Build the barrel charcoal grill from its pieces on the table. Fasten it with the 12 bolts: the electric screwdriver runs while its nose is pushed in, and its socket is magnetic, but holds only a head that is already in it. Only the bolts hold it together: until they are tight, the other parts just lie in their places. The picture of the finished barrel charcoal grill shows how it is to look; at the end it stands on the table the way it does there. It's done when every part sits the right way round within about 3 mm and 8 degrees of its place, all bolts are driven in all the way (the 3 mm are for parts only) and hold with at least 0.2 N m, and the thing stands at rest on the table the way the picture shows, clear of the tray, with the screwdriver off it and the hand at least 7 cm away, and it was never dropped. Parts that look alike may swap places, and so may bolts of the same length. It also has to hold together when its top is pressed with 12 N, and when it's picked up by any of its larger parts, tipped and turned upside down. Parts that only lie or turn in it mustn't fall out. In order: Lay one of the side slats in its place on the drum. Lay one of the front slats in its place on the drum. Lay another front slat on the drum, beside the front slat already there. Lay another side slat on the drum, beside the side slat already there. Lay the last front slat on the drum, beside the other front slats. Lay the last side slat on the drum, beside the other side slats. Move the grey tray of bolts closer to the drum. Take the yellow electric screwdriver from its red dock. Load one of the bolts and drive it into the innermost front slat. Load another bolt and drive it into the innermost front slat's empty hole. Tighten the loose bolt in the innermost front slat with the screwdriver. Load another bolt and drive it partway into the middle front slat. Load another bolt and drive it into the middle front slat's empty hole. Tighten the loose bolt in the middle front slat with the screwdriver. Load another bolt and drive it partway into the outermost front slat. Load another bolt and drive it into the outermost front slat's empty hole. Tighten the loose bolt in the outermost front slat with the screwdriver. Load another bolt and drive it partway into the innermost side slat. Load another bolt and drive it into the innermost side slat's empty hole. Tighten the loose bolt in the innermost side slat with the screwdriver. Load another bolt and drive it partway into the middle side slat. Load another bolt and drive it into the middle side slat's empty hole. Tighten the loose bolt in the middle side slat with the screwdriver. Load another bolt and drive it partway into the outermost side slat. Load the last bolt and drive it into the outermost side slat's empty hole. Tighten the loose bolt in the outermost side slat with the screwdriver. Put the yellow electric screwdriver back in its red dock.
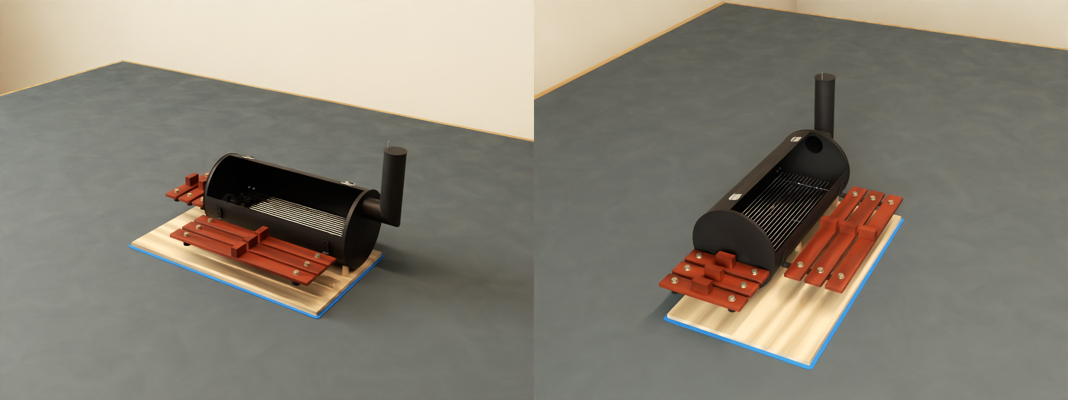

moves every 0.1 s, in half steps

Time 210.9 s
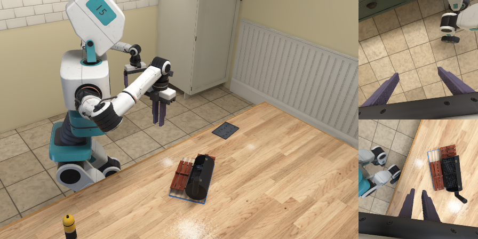C534 R491705541500600500582500442021e445661481 L446765725500600500414500449114e377691742

R497500494498502500500 L507500495500502500500 B500500423
L502500500 B500500425
R500500502500500500500 L497500504 B500500428
R505500505500498500500 L493500507500498498500 B500500432
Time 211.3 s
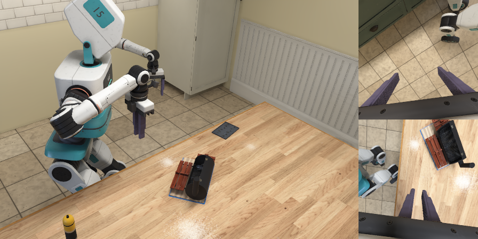C534 R470705516500600500563500422021e414662472 L476765706500600500403500474114e410691741

R509500509500496500500 L489500509500496498500 B500500438
R516500512500496500500e511478509 L484500514500494500500 B500500446
R520498516500494500500 L480500519500494500500 B500500454
R522498517500492500500 L479500523500494500500 B500500463
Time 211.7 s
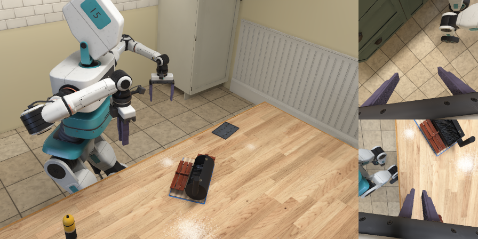C534 R458705506500600500552500415021e394658471 L488765694500600500401500486114e428692737

R524500519500492500500 L477500525500492500500e458524505 B500500473
R529500521500492500500 L475500529500492500500 B500500484
R529500521500492500500 L474500531500492500500 B500500493
R529500521500492500500 L473500529500492500500
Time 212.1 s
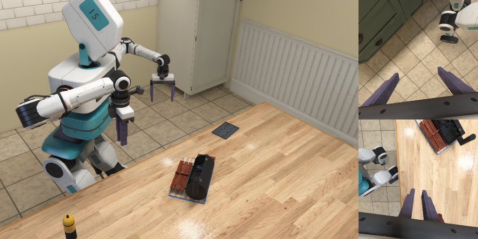C534 R457705506499600500552500415021e392654474 L489765693500600500401500487114e426697736

R522500515500494500500 L478500521500492500500
R513500509500496498500 L486500514
R507500505 L493500507
R502500502
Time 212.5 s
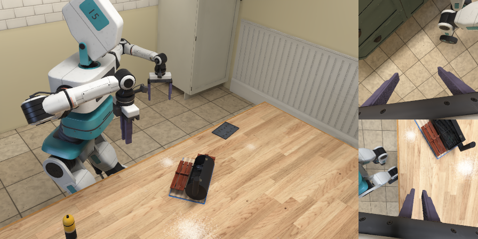C534 R461705509500600500555500417021e396652475 L485765697501600500401501483114e420698736

hold
hold
hold
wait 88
B500500496
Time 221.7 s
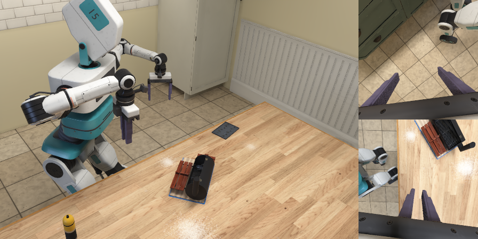C534 R461705509500600500555500417021e395652475 L485765697500600500401500483114e421698736

R491500493500502500500 L509500491500502500500 B500500483
R476500481500508500500 L523500475500508500500 B500500465
R460500473500512500500 L535498459500512500500 B500500451
R459502475500512500500 L533498456500512500500 B500500446
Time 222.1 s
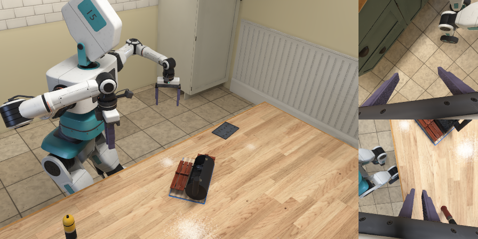C534 R446705499500600500542500409021e378656473 L498765682501600500400501498114e441695731

R472500485500508500500 L519500470500508500500 B500500451
R496498498500500500500 L502502496500500500500 B500500464
R522498512500494500500 L487500526500494500500 B500500482
R543500519500490502500 L477500545500490498500
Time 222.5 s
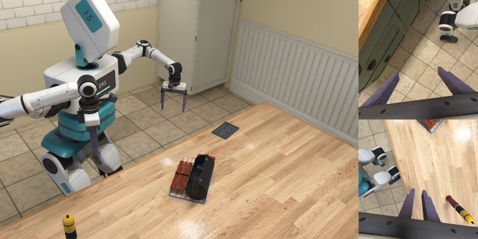C534 R434705493501600500531500405021e362657475 L506765669500600501400500509114e457694724

R545500521498488502500 L473502547498488498500
R532500514500490500500 L480500533498492500500
R515500506 L490500515500496500500
L497500504e496508500
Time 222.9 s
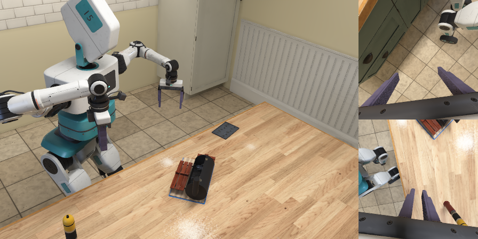C534 R440705496500600500537500407021e369653476 L502765675501600500400501504114e447697727

Re498494504
Le502504498
hold
hold
